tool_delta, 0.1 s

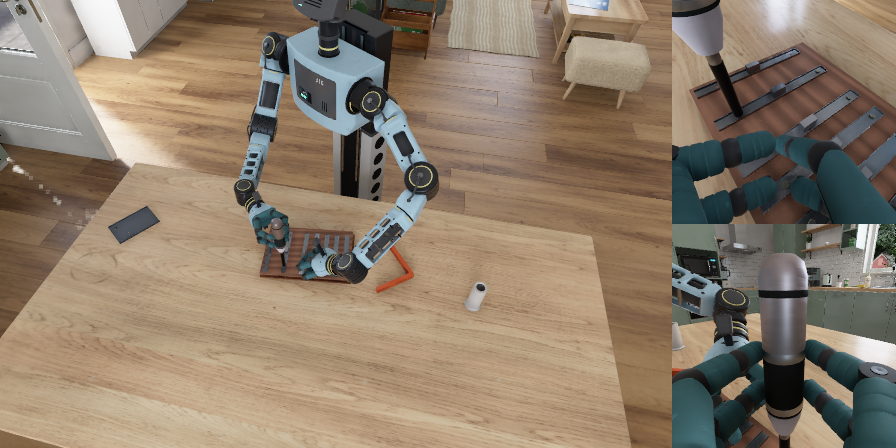R -174 1000 775, 55 -1 -83, -83 1 -55, 26, tips 18 -21 130, 19 21 131, -19 21 131, -19 -21 130. L -97 1111 775, -61 57 54, 66 0 75, 0, tips 1 0 132, 19 -13 105, -19 -13 106, -19 13 106. Base. Camera 1166, 0 77 64, 100 1 0

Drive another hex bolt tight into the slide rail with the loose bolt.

R497500500500499500485t500520492i501468484m501467483r501532484 L500500500t500500500i500500500m500500500r500500500 B500500500
